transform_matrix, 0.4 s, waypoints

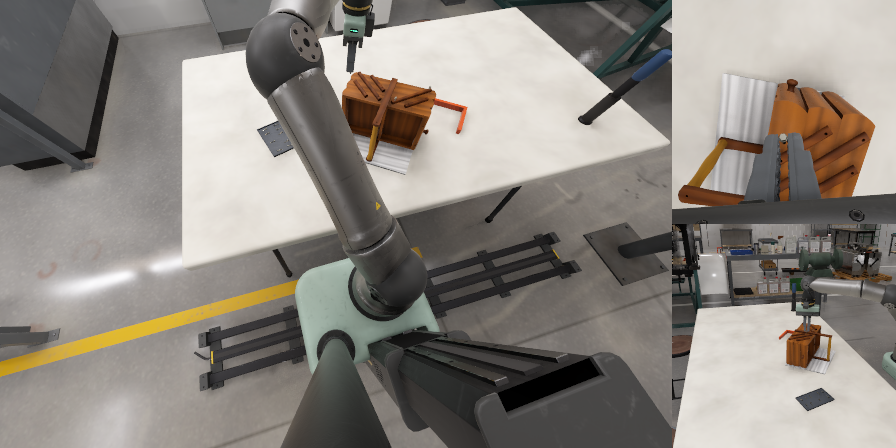R 605 -85 235, 2 5 -100, 93 -36 0, 6. Base. Camera -11 134 624, 39 -11 -91, -28 -96 0
matrix: 0.358 0.934 0.015 0.605 0.933 -0.358 0.046 -0.085 0.048 -0.002 -0.999 0.235; gripper: 0.006
base: 0.000 0.000 0.000

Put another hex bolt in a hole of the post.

matrix: 0.597 0.766 0.239 0.599 0.708 -0.643 0.293 -0.189 0.378 -0.006 -0.926 0.246; gripper: 0.000
